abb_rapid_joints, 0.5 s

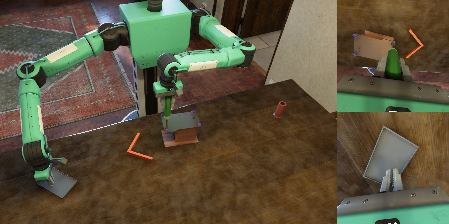R joints 65 73 -78 72 -93 76 100, 551 -657 44, -1 1 -100, 98 -19 -1, 5. L joints 95 3 -81 88 95 -99 -100, 521 -111 292, -1 0 -100, -9 -100 0, 29. Torso joints 601. Camera 1303 -425 1096, -65 27 -71, 36 93 2
T_ROB_R: MoveAbsJ [64.5,73.4,-78.2,72.4,-92.7,75.9,99.6], vmax, fine, tool0;
T_ROB_R: g_MoveTo 5.3;
T_ROB_L: MoveAbsJ [95.3,3.3,-81.1,87.8,95.0,-99.1,-99.7], vmax, fine, tool0;
T_ROB_L: g_MoveTo 29.3;
Set_torso [600.6];

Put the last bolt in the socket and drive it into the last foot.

T_ROB_R: MoveAbsJ [62.8,72.7,-78.6,71.6,-93.1,73.3,99.1], vmax, fine, tool0;
T_ROB_R: g_MoveTo 7.6;
T_ROB_L: MoveAbsJ [95.0,3.3,-81.3,87.8,94.8,-98.9,-99.7], vmax, fine, tool0;
T_ROB_L: g_MoveTo 1.1;
